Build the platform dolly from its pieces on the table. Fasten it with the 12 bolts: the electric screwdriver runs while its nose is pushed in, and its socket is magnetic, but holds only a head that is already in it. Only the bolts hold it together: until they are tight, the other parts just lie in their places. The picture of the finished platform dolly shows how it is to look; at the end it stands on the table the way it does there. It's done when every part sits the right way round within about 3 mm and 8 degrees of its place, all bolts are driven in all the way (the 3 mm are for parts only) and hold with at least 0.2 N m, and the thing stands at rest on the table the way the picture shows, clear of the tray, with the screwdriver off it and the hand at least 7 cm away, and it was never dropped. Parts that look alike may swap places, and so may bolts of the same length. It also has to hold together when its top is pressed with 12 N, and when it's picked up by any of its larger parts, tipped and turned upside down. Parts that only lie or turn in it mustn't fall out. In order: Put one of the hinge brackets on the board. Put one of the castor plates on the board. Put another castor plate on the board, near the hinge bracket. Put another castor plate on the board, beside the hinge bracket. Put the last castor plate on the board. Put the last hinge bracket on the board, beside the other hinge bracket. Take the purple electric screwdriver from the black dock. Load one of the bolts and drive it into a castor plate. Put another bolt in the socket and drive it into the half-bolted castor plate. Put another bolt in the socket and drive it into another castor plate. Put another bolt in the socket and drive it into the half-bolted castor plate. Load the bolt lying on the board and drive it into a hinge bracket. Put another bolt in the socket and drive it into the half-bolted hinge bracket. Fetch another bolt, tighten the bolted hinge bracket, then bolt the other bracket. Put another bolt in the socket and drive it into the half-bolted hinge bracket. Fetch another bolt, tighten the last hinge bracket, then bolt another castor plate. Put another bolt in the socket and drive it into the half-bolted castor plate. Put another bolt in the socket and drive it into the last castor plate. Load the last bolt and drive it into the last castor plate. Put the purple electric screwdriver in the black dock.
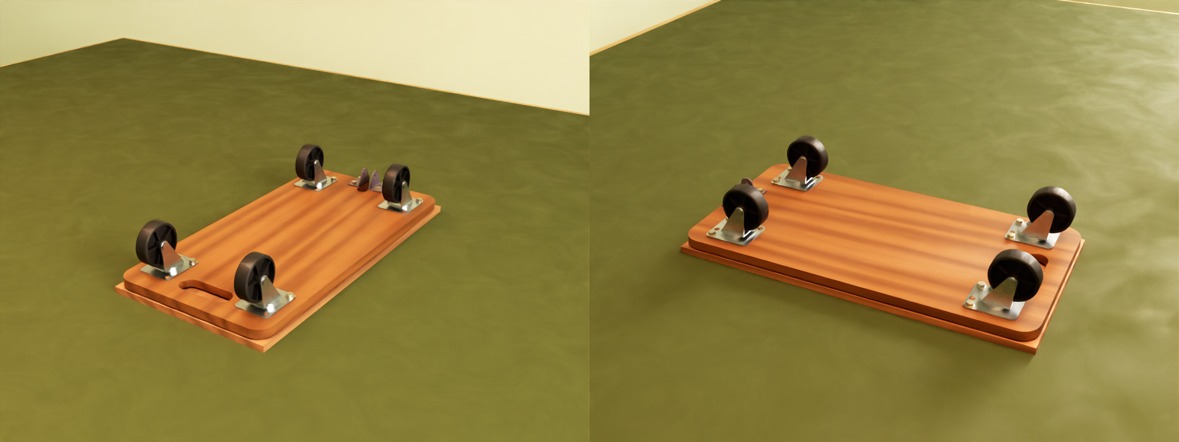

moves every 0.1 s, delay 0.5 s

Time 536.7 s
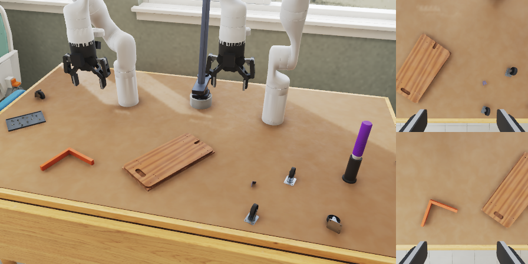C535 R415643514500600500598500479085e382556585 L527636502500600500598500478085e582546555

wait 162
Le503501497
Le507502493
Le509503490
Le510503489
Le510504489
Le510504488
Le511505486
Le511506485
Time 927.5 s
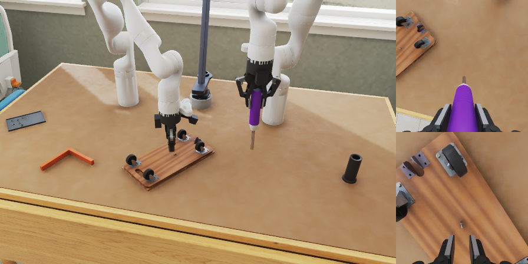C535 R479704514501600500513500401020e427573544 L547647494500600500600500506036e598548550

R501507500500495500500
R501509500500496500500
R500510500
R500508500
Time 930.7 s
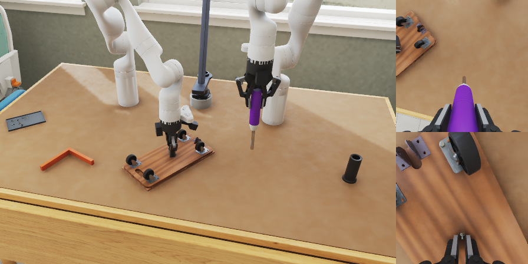C535 R479712514501600500524500403007e428577540 L547647494500600500600500506036e598548550

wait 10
R500501501 L498499501
R500498501 L493500503500501502500
R499492501 L484502507499503504500
R499483502500500499500 L474504511498505507500
R497477507500500497500 L463506516498506510500
R492479517501501493500 L457507518497507513500
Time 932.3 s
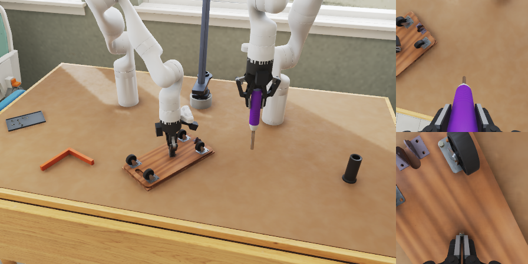C535 R479712514501600500524500403002e428577540 L547647494500600500600500506036e598548550

R489483524502502489500 L453508520497508515500
R485492529503502485500 L452508520497508515500
R483498530503502481500 L452509520496507515500
R483501524504502478500 L452509520496507514500
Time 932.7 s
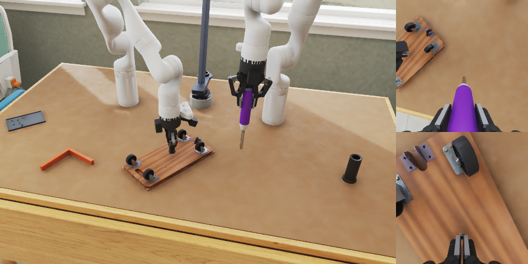C535 R479707515502600500524500403002e427575542 L538648498492600499600508500036e598548551

R487501513504503477500 L455509519496507513500
R490501501505503477500 L461509516497506511500
R493501490505502476500 L471508511497504508500
R496500478505502477500 L483506505498502505500
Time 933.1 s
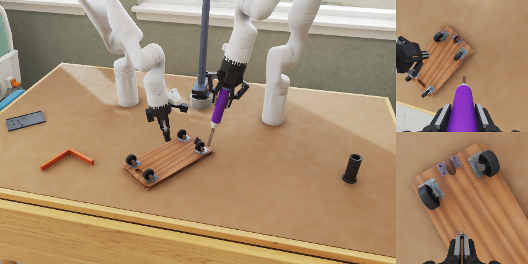C535 R473701525518598502522498402002e413568550 L519652506472596496596527489036e599547553

R500501469505502478500 L492505502
R504502464504502481500
R507504467504502485500
R510507475503501490500
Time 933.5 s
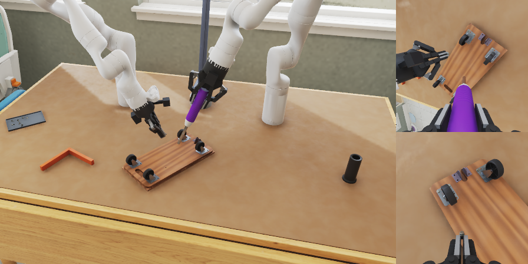C535 R468702529552585506517497402002e372584551 L500657514456589494588542478036e597549548

R511508484501501494500 L500499500500500501500
R510507493
R506505498
R503503501500500500500
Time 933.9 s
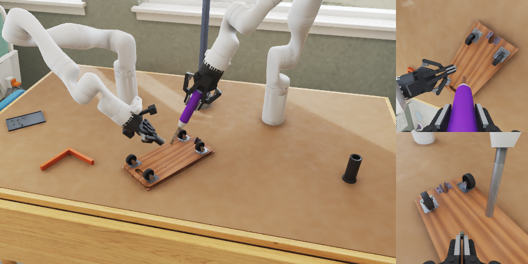C535 R468702517571569509514498401002e354607549 L498659514454588494587544477036e596549547

hold
hold
hold
hold
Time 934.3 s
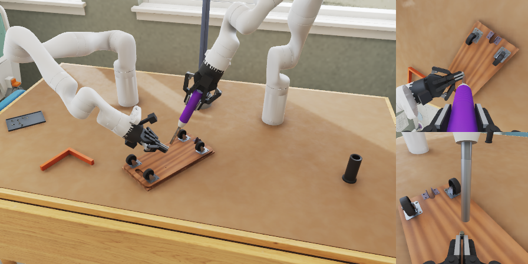C535 R472705511576564509513499401002e352621545 L498659514453588494587544477036e597549546

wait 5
L499501500
L498503501
L498506502
L497507503
L497507502
R500499500 L497506502
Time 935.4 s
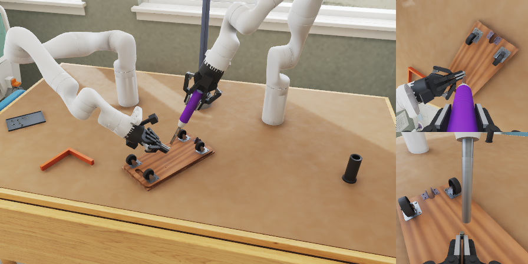C535 R473705511576564509513499401002e352621544 L498659514453588494587544477036e597549546

L499504501
L498502500
L498502500
L498503500
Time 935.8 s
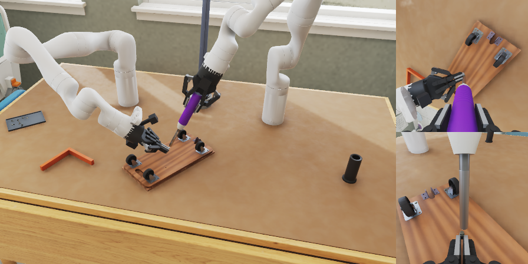C535 R473705511576564509513499401002e352621544 L497662515453588494587544477036e595550545

L498505500
R502498500 L496507500
L496506500
L497503499
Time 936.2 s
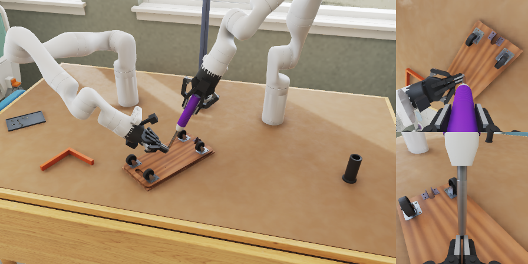C535 R472705511576564509513499401002e352621544 L496664515453588494587544477036e594550544

L499499499
L502496500
L502496501
L500498501
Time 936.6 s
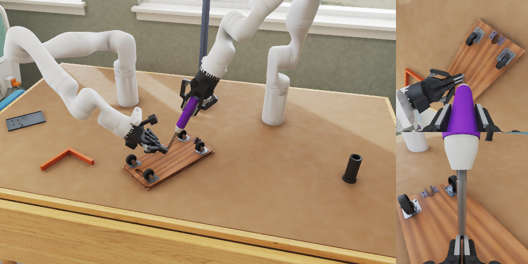C535 R472706511576565509513499401002e352621544 L495665515454588494587544477036e592550542

hold
hold
hold
hold
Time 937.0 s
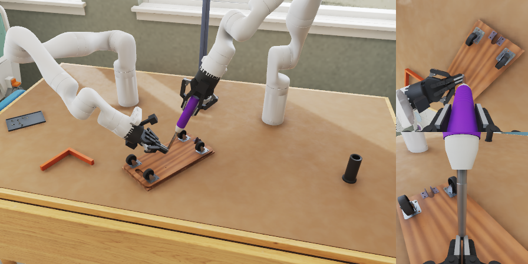C535 R472705511576564509513499401002e352621544 L496665515454588494587544477036e593550542

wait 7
R501500500500500500514
R501500500500500500506 L500499500
hold
hold
hold
hold
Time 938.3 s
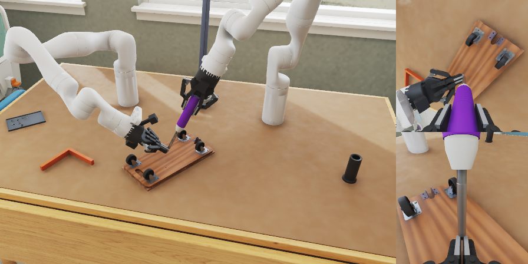C535 R472705511576564509513499401002e352621544 L496664515454588494587544477036e593550543

R499500500
R497498500 L501497500
R494495500 L502495501
R488491500501501500500 L504493502500500499500
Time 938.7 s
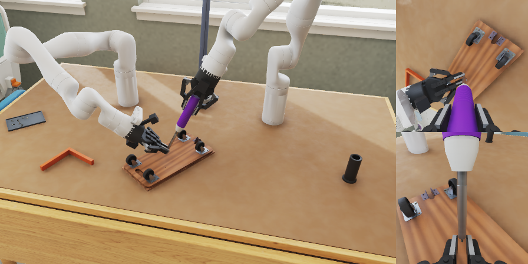C535 R473705511576564509513499401012e353621544 L496664515453588494587544477036e593550543

R483489500503503501503 L506491505500500496500
R476488502507506503503 L507488510501500492500
R474488507511509504497 L509487516502500488500
R471490509513512506500 L511487521502500484500e476492522
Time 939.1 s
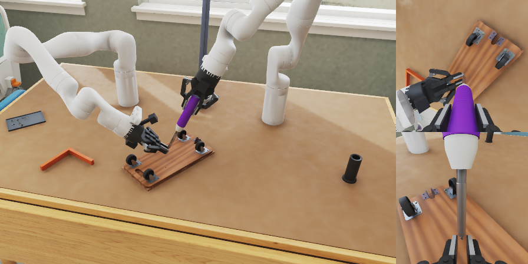C535 R472705511576564509513499401012e352621544 L496664515453588494587544477036e593550543

R473491511515514506500 L511487524502501482500e471493520
R471492511516515507500 L510489524502501482500e472496512
R469492513516516507500 L510494521502500483500
R469492513516517507500 L507504516501500487500
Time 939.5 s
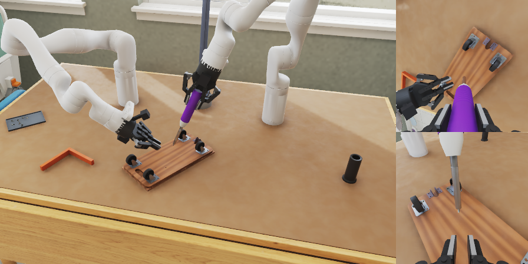C535 R462699512575566509504509400010e348613552 L499659520463593495591535478036e591548550

R468493513516518507500 L504514510500500491500
R469495513516518507500 L501520505
R469496513516518507500 L501521503
R469496513516519507500 L500517501
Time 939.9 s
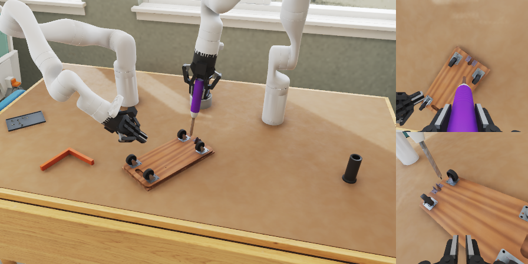C535 R452696517570570509484528405010e348603558 L503655528485599498597514478036e583546555

R468495513515519508500 L500512501501500500500
R468496513514519508500 L499505500
R468496513514520507500 L500501500
R468496513514520507500e510481518
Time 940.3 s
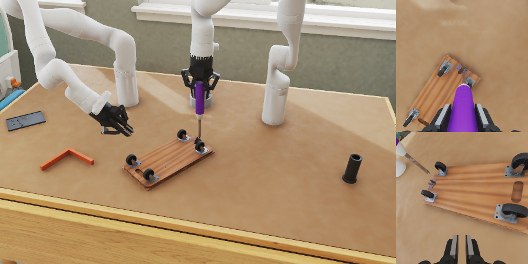C535 R438693522565575507457545422010e349590569 L504661532496600499598503478036e576548550

R468497513513520507500
R469498513513520507500 L500499500
R469499513513520507500
R468499513512521507500
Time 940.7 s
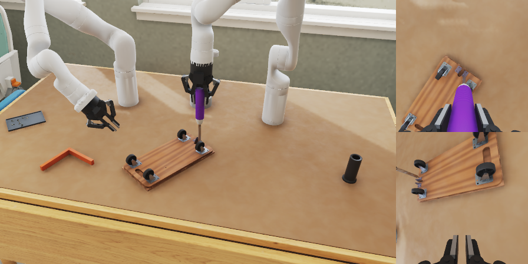C535 R424692528559581506432553450010e354578578 L504666532496600500598503478036e574549546

R468499513512521507500
R469499513512521506500
R469499513511521507500
R468500513510522507500
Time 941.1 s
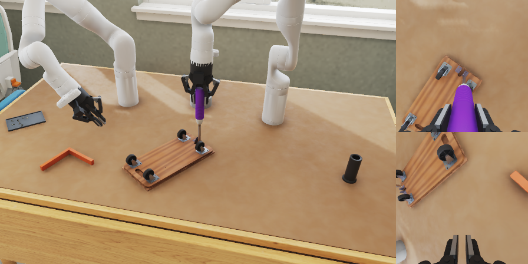C535 R411690534553585506417553483010e359570586 L504666532496600500598504478036e574549546

R468500512510522507500
R467501513510522507500
R468501512509522507500
R469502513509523507500
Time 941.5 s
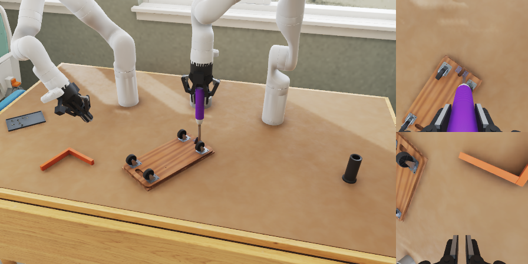C535 R397690540546588505413545520010e365564590 L504666532496600500598503478036e574549546

R469502513509523506500
R468502513508523506500
R468502513508523507500
R468502512507523507500
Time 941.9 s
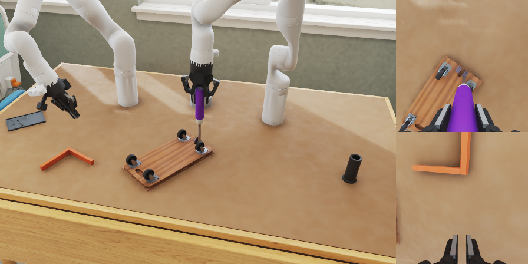C535 R384690545539592504421531553010e369560593 L504666532496600500598504478036e574549546

R469503512507523506500
R468504513506523506500e499500501
R468506513506523506500
R467506514506524506500
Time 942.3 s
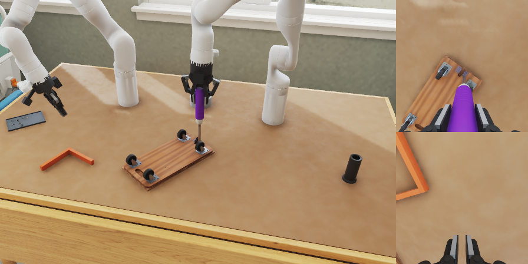C535 R370691551532595503443517580010e372558594 L504666532496600500598504478036e574549546

R469506513505524506500
R468505513504524507500
R469506513504524506500
R468506512504524506500
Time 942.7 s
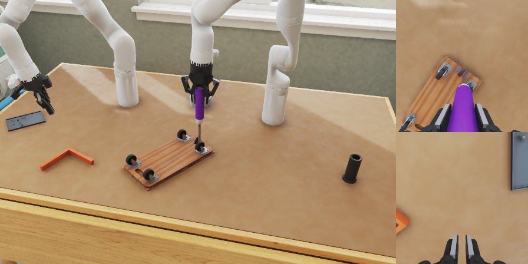C535 R357692556525597503473504596010e373558594 L504666532496600500598504478036e574549546

R469508512503524506500
R468508513502524506500
R469509514502525506500
R468510513502525506500
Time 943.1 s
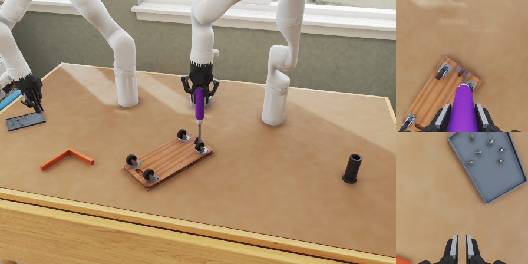C535 R343695562517599502509497600010e372559593 L504666532496600500598504478036e574549546

R469510513501524506500e489508497
R471512513501522505500
R474513511500520505500
R482518507500515503500
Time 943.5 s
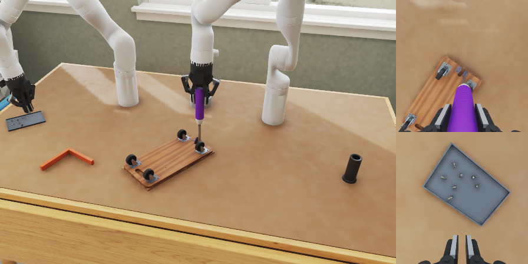C535 R330698568510600501544495590010e370561591 L504666532496600500598504478036e574549546

R487519505500509503500
R495518502500504501500
R498513501
R499507500
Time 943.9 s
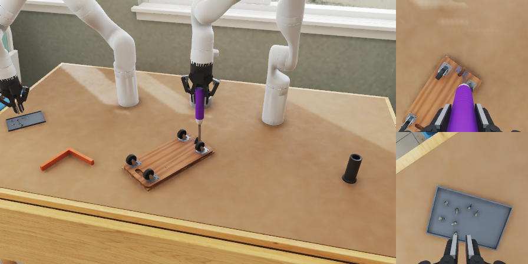C535 R317703573502600501572498570010e365564589 L504666532496600500598504478036e574549546

R500503500
hold
hold
hold
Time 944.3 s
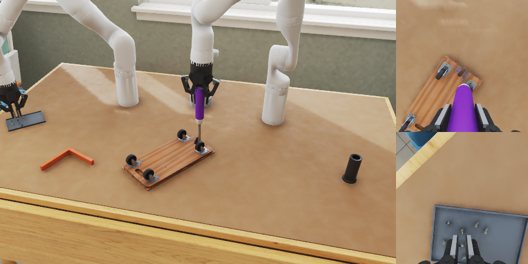C535 R312710575500600500580500560010e360569587 L504666532496600500598504478036e574549546

hold
hold
hold
hold
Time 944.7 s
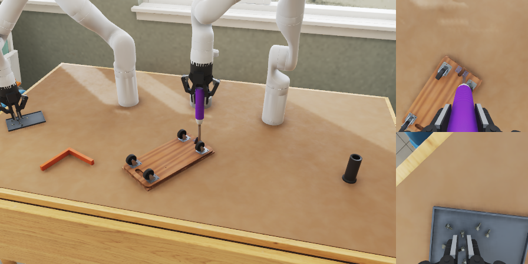C535 R312712575500600500580500560010e359570587 L504666532496600500598504478036e574549546

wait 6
R501502500500497500500 L500501500
R501505500500495500500 L500502501
R501508501500495500500
R500508501500497500500 L500500500
R500506500 L500501500
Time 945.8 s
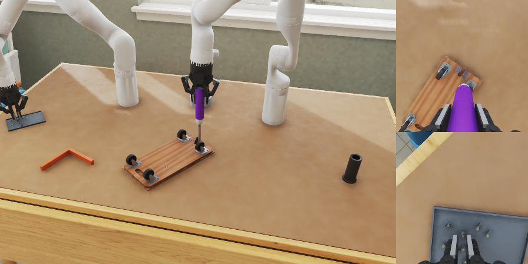C535 R312712575500600500580500560010e359570587 L504666532496600500598504478036e574549546

R500503499
L500501500
R500502500500500500495 L500501500
R500502500500500500495
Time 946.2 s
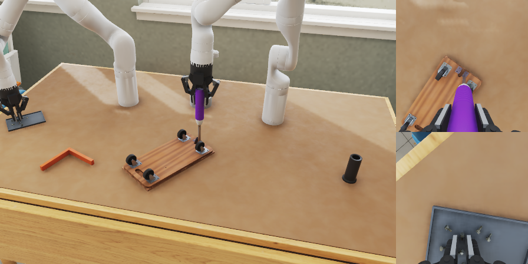C535 R313714575500600500576500565010e358571587 L504667533496600500598504478036e574549546

R500502500500500500495 L500500501
R501502500 L500500500
L500500501
L500500500
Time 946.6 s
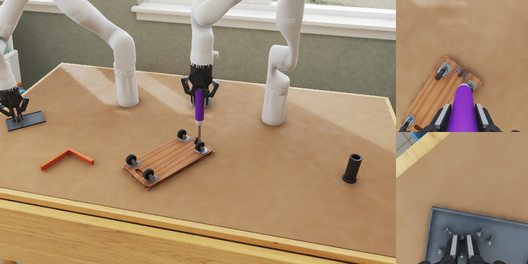C535 R312715575500600500576500565009e357571587 L504668532496600500598504478036e573549546

hold
hold
hold
hold
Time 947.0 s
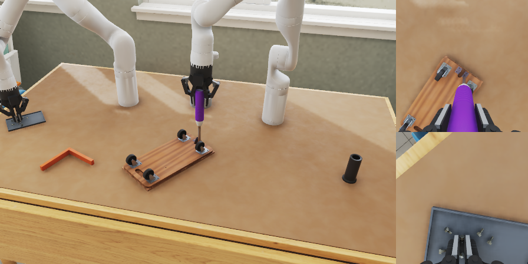C535 R312715575499600500576500565006e357571587 L504668533496600500598503478036e573549546

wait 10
R501500500
R501498500
R503495500 L499500500
R506492501500502500500
R512494502500503500500 L500500500
R516498502500505500500
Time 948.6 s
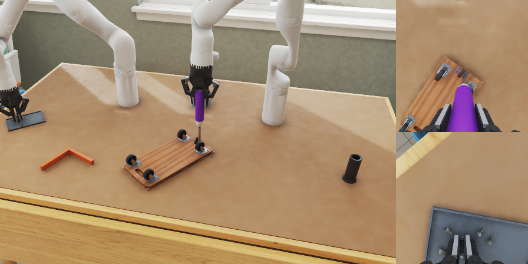C535 R312715575499600500576500565006e357571586 L504668533496600500598504478036e573549545

R514502502500504500500
R508505501 L499499501
R504506501500501500500
R502506500500501500506 L500500500
